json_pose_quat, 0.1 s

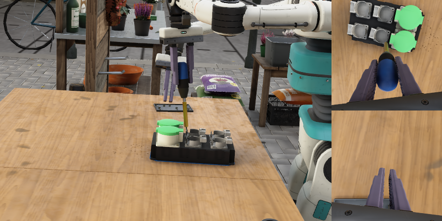R 550 -236 829, 1 44 -90, 98 17 9, 10. L 473 87 980, -11 3 -99, 90 43 -8, 36. Base. Camera 337 1789 1363, 10 -96 -27, -99 -12 6
{"right": {"position": [0.550, -0.236, 0.829], "rotation": [0.140, -0.621, -0.751, -0.178], "gripper": 0.010}, "left": {"position": [0.473, 0.087, 0.980], "rotation": [0.053, -0.532, -0.845, 0.017], "gripper": 0.036}, "base": [0.000, 0.000, 0.000]}

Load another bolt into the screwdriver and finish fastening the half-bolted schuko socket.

{"right": {"position": [0.559, -0.274, 0.822], "rotation": [0.091, -0.617, -0.772, -0.122]}, "left": {"position": [0.473, 0.087, 0.981], "gripper": 0.026}}
